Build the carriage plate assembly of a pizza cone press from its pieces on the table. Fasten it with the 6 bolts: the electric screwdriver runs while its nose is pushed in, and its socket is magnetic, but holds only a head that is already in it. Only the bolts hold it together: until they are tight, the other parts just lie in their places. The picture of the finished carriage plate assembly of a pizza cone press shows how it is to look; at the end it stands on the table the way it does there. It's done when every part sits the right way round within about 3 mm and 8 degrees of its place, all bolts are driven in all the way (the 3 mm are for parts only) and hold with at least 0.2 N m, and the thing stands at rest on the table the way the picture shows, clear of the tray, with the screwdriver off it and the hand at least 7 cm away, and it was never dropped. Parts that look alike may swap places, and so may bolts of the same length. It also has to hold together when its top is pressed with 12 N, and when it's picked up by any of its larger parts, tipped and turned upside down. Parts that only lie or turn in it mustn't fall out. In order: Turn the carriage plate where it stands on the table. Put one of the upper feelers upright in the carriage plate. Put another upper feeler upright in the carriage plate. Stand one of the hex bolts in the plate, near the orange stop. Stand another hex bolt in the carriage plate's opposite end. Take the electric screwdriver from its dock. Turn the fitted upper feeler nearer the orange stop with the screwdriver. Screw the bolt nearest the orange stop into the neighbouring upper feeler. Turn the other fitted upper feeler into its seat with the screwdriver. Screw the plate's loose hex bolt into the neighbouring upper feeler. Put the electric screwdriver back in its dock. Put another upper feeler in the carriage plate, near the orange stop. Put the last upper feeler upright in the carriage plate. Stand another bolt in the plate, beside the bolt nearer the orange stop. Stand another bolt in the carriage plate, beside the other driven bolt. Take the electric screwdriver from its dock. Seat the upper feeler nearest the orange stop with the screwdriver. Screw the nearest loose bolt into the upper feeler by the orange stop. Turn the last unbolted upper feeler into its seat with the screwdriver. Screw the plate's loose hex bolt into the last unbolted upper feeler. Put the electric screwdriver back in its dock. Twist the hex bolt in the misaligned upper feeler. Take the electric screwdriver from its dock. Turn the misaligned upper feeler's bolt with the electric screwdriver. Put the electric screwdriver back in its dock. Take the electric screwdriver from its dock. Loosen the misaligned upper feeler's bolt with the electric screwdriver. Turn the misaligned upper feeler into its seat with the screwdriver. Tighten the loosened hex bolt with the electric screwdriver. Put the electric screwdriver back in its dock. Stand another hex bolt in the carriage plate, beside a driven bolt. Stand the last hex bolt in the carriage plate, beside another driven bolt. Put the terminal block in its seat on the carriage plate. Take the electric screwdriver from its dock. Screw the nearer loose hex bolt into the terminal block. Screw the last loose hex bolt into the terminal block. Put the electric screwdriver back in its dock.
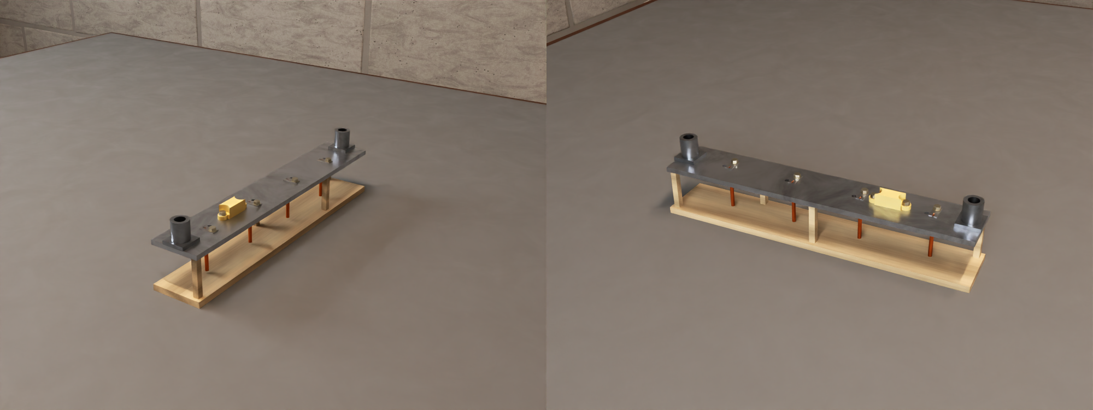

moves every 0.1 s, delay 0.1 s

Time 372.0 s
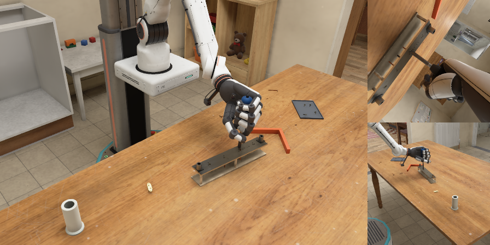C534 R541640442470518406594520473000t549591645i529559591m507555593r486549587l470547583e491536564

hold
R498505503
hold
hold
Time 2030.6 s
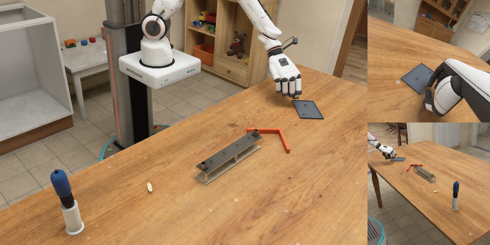C534 R619673561522597495515492401000t524551655i526583657m509561605r486557594l470555585e523542610

R504500499501517493500
R504500498501516493500
R504500499501515493500
R505500500501516493500
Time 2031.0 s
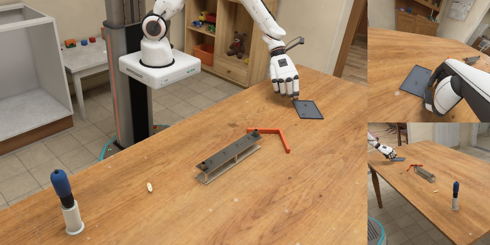C534 R621673561531595491488494401000t524551655i526583657m509561605r486557594l470555585e527545611

R505500500501516493500
R504500498501516493500
R504500498501516492500
R505500499500516492500
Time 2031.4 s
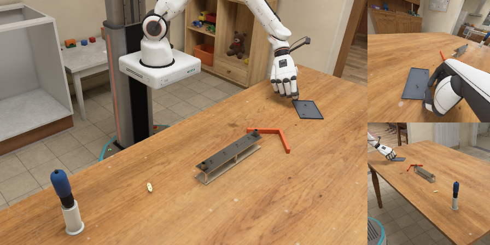C534 R623674560538591485466498406000t524551655i526583657m509561605r486557594l470555585e532549613

R505500499500515493500
R505502499500512494500
R503504499500508495500
R501505499
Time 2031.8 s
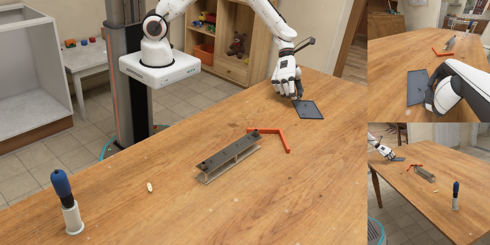C534 R626674560543587475445504417000t524551655i526583657m509561605r486557594l470555585e536554614

R500503499
R499501499500500500500
hold
hold
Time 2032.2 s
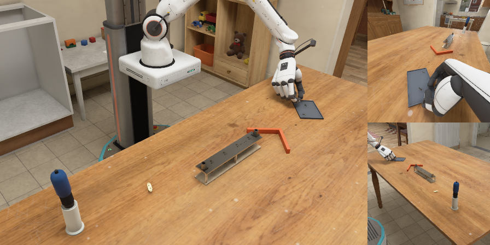C534 R627676559544585473441505419000t524551655i526583657m509561605r486557594l470555585e538556613

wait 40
R502498499
R505498497
R508500495501500499500
R510501494t500501500i500499500
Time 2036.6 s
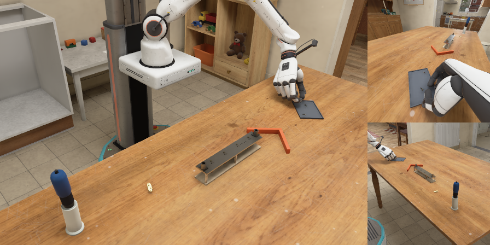C534 R628676558544585473441505419000t524551655i526583657m509561605r486557594l470555585e538557613

R510501494
R508502496500499500500
R504502498
R501503499
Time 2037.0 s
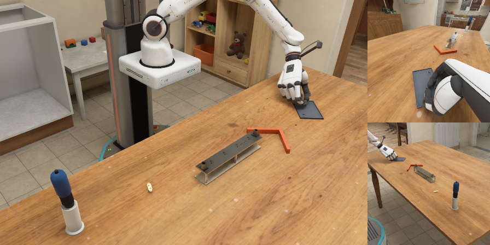C534 R633678556545586474442506419000t524552655i526583657m509561605r486557594l470555585e541560612

R499504499
R498503500
R498502500
hold
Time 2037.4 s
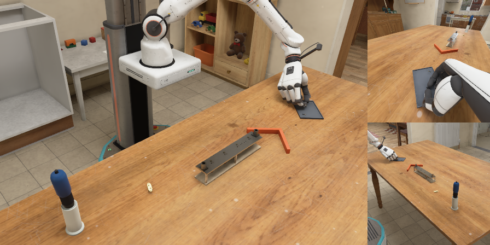C534 R633679556545586474442506419000t524552655i526583657m509561605r486557594l470555585e541561612

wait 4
R499499500
hold
R498500499
hold
R499500499
hold
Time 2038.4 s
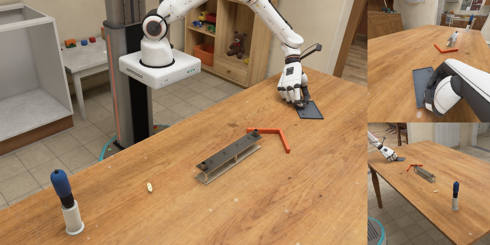C534 R633680556545585474442506419000t524552655i526583657m509561605r486557594l470555585e542562611

hold
R498499500
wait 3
R499500501
hold
hold
R498500500
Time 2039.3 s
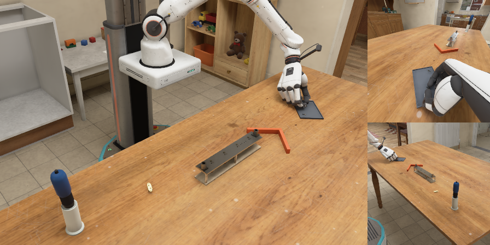C534 R633680556545585474442506419000t524552655i526582656m509561605r486557594l470555585e542562611

hold
R499500500
hold
hold
R499500500499500499500t500499500
R499499499
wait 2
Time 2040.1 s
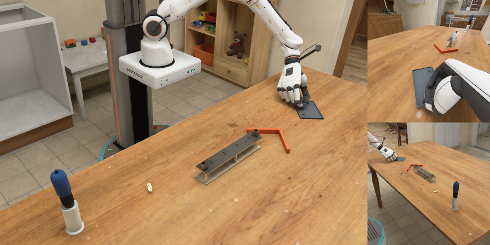C534 R633680555546585473442506419000t524551655i526582656m509561605r486557594l470555585e542562612

hold
Ri499500501
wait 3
Rt500503500i500497500
Rt500505500i501494500
hold
Rt500504500i501494500
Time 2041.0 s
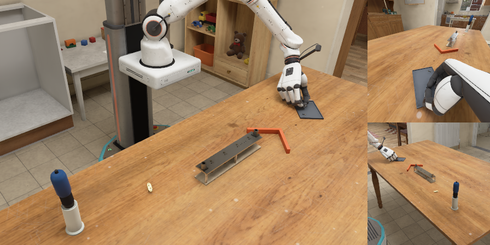C534 R633680555546585473442506419000t524553655i526579657m509561605r486557594l470555585e542562611

Rt500504500
Rt500500499i500498499m500501499r500500499l500500499
Ri500498498m500500496r500500496l500501497
Rt500501498m500500496l501500496
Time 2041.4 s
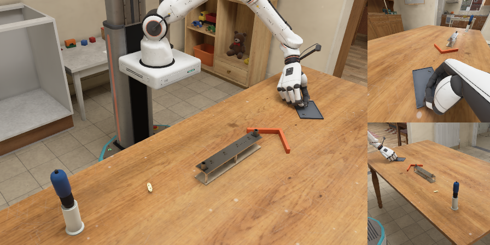C534 R633680555546585473442506419000t524555655i526576657m509562604r486557594l470555584e542562611

Ri500499499m500500495r500500496l501501496
Rm500500496r500501496l500501497
hold
R499499500m500500498r500501497l500500499
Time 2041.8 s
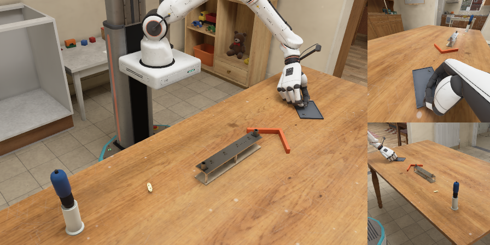C534 R633680555546585473442506419000t524555654i526576657m509562598r486558588l470557579e542562611

R499498500t501502499l501500499
R499497500
R499495500
R499492500i500498499
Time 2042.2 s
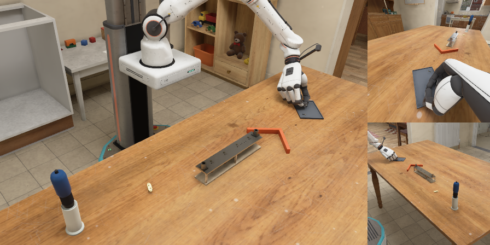C534 R633680555546585473442506419000t525555654i526576657m510562597r486558586l470557578e542562611

R499491500
R499492500
hold
R499498500
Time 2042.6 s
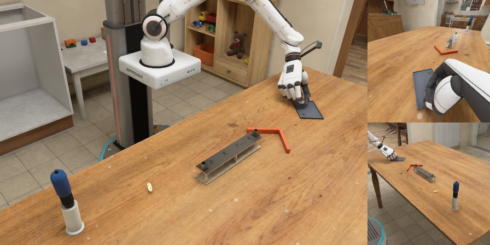C534 R633677555546585473442506419000t525555654i526575656m510562597r486558586l470557578e541560612

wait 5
R499498500
R499495500
R497489498
R492482492502499502500
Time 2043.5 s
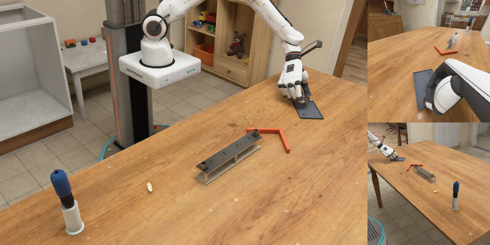C534 R633676555546585473442506419000t525555654i526575656m510562597r486558586l470557578e540560612

R487477486505498505500
R484475482508496507500
R483475482510493507500
R482477481510492507500
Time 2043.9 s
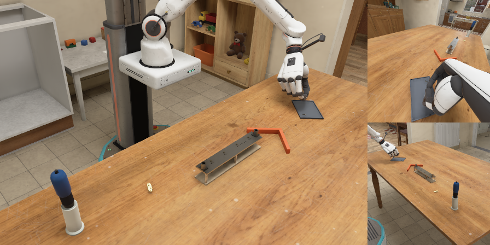C534 R627667549540590483445509417000t525555654i526575656m510562597r486558586l470557578e534553608

R482479481510492507500
R483482479510492506500
R482484477509492505500
R479488477509491504500
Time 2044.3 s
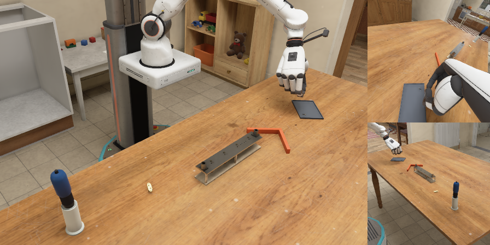C534 R620659541532595502455517412000t525555654i526575656m510562597r486558586l470557578e525545602

R478491477509490504500
R477494475508490503500
R478495474508490502500
R476497474508491502500
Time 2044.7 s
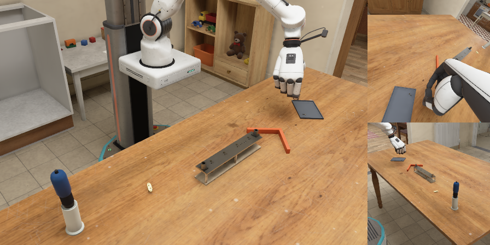C534 R610656532525595519467527409000t525555654i526575656m510562597r486558586l470557578e518542596

R476498474507490501500
R476498474506489500500
R476498475505490499500
R476499476505490499500
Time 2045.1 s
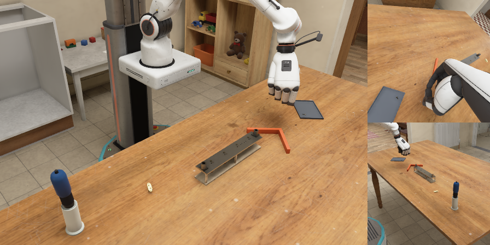C534 R600655521520592533481537409000t525555654i526575656m510562597r486558586l470557578e513541589

R476500476504489498500
R477500476503489497500
R476500476502489497500
R476500477501489497500
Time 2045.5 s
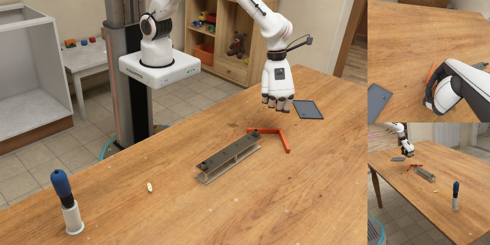C534 R591656510517589542498543410000t525555654i526575656m510562597r486558586l470557578e508541582

R476499479500489496500
R476498479500490495500
R476498479499490495500
R476499478497489495500
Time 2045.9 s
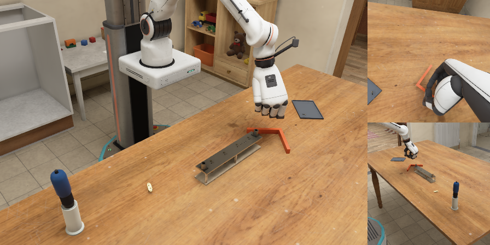C534 R582656502515588545514543411000t525555654i526575656m510562597r486558586l470557578e503541577

R477499480496489496500
R476499479496490496500
R476499479495490495500
R476500479494490495500
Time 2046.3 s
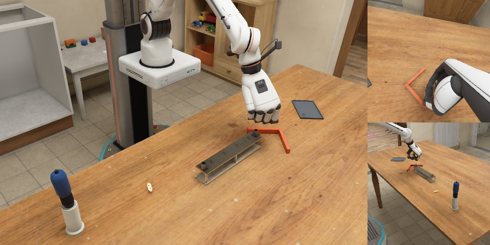C534 R571656491513590543534537413000t525555654i526575656m510562597r486558586l470557578e498541573

R477500480493491496500
R477500480492491497500
R478500481492491497500
R479502480491491497500
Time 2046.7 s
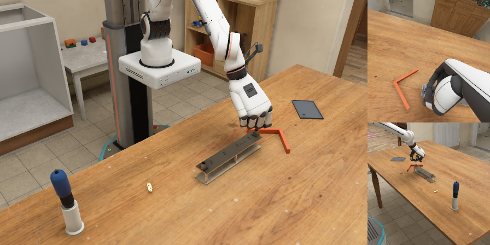C534 R561656481512593535549525416000t525555654i526575656m510562597r486558586l470557578e493541570

R478504480491491498500
R478504481490492499500t499502500
R478503482490492499500
R479504484490492500500t500502499
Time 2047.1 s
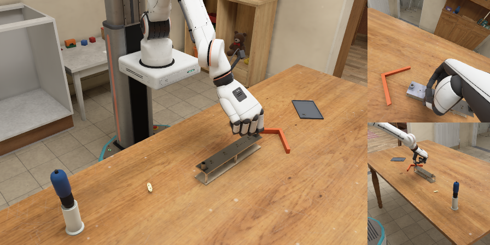C534 R552657471511597523561512421000t524555654i526575656m510562597r486558586l470557578e488542567

R481507484490493500500
R484510486493496500500
R487511490496498500500t500502499
R493509495
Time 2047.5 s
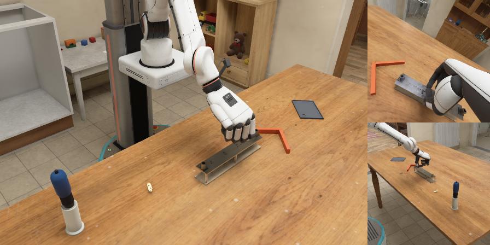C534 R545661464509599512568503426000t524555654i526575656m510562597r486558586l470557578e485544564

R498505499
hold
hold
R500499501
hold
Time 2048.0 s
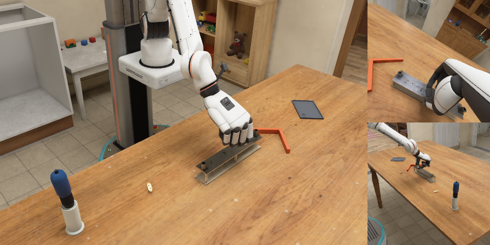C534 R544663463509599511568502426000t524555654i526575656m510562597r486558586l470557578e485545562

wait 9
Ri500499500
Rt501503499
hold
Ri501498499
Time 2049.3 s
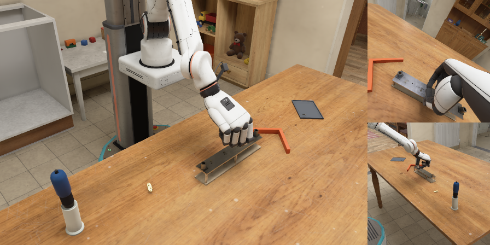C534 R544663463509599511568502426000t524556654i526576657m510562597r486558586l470557578e485545562

R501500501i501497499m500501499r499501499l500500499
R502501502t501503498m500501497r499501498l500501498
R504502504500501500500r499501497
R506504506m500500498l500501498
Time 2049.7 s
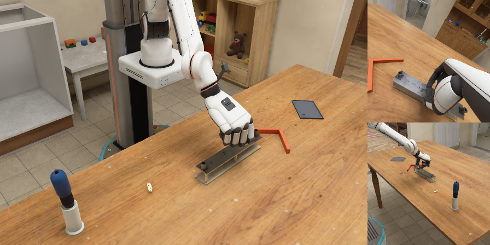C534 R544664463509599511568502426000t524556654i527575657m510563595r486559585l469558577e485545562

R505504505t500504498m500500499
R502503502500500501500r500501499
R500501501m500500499
R500501501
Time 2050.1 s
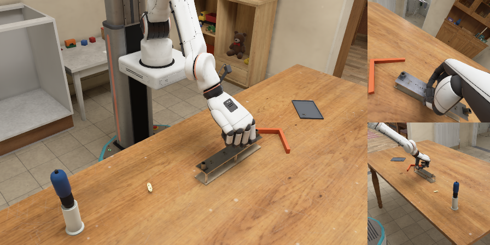C534 R546666465509599511567503426000t524556654i527575657m510563594r485559583l469558575e487545563

Rt501504498
hold
hold
hold
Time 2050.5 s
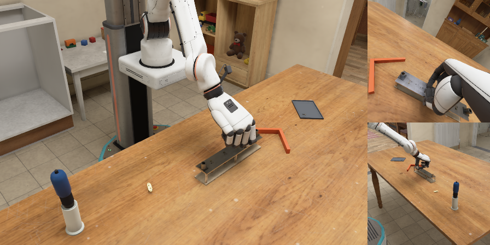C534 R546666465508599511567503426000t524556654i527575657m510563593r486560583l469558575e487545562

hold
hold
R498500501
R498500501499500499500
R499500500
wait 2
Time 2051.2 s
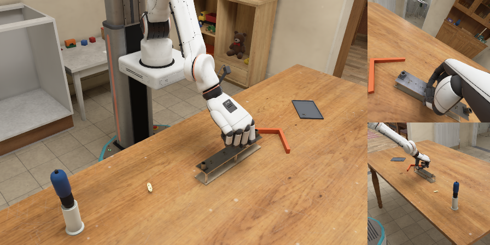C534 R546666465509599510567502426000t524556654i527575657m510563593r486560583l469558575e486545562

hold
hold
Ri500497498
R500500501
R500500501501499500500
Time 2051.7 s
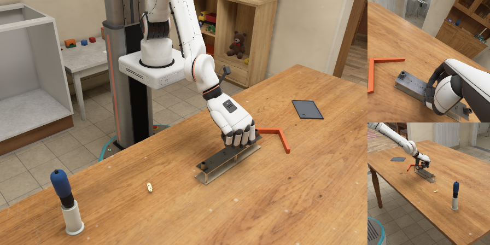C534 R546667465509599510567502426000t524556654i527575657m510563593r486560583l469558575e486545562

R499500501
R499500501
hold
R500500501
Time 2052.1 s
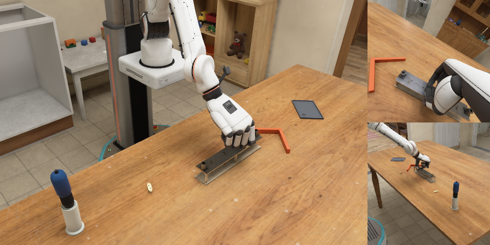C534 R546667465509599511568502426000t524556654i526575657m510563593r486560583l469558575e486546562

hold
hold
hold
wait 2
R499500502499500501500
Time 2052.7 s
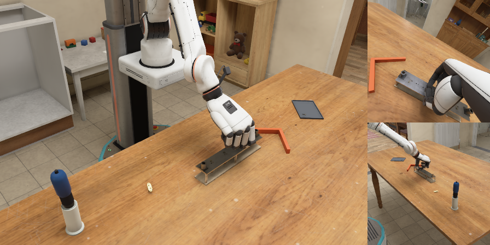C534 R546667465509599511568502426000t524556654i526575657m510563593r486560583l469558575e487546562

hold
hold
R498499501t501504498
R498500502
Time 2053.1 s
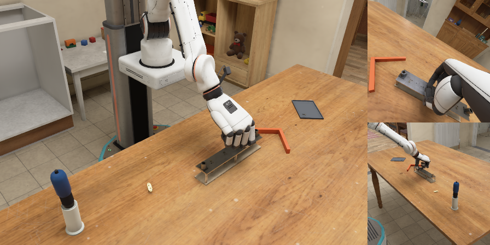C534 R546667465508599511568502426000t524556654i526575657m510563593r486560583l469558575e487546562

hold
hold
R498500502
hold
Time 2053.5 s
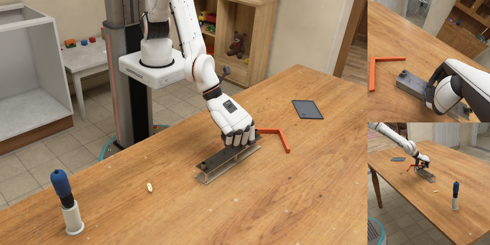C534 R546667465508599511568502426000t524556654i526576657m510563593r486560583l469558575e487545562

R500500500503500502500
R501500499506500505500
R502500498508500507500
R502500498508500508500
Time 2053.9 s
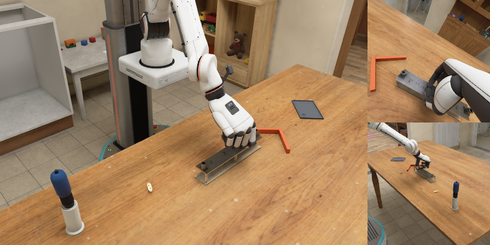C534 R546667465503599517567510427000t524556654i526576656m510563593r486560583l469558575e487547561

R502500498507500507500
R503499498507500507500i500497500
R503500498507500507500
R503500498506500507500
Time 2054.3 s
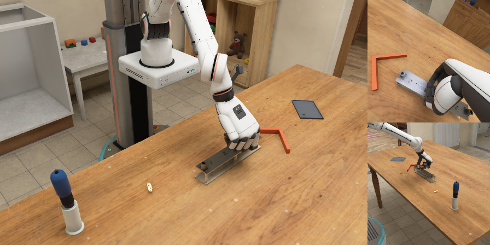C534 R546667464493596528565526429000t524555654i526575657m510563593r486560583l469558575e491552557

R502500499504500505500
R501499500
R499499501
R499499502
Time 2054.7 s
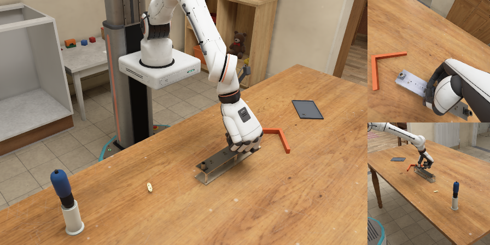C534 R546667464487593533563534430000t524555654i526575657m510563593r486560583l469558575e494556554

R499499502
R498499502
R498499502
R499499502
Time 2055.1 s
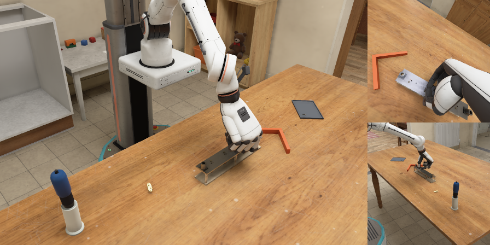C534 R546667464487594533563533430000t524555654i526575657m510563593r486560583l469558575e493556554

R499500502t501504498
hold
R499501501i501497498
hold
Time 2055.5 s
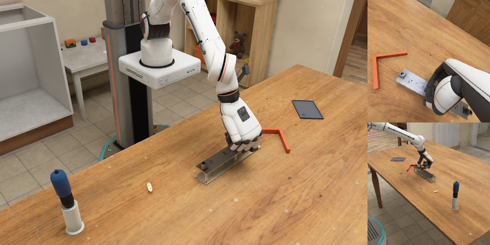C534 R546667465487594533563533430000t525556654i526575657m510563593r486560583l469558575e493556554

hold
hold
hold
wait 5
Ri500497499
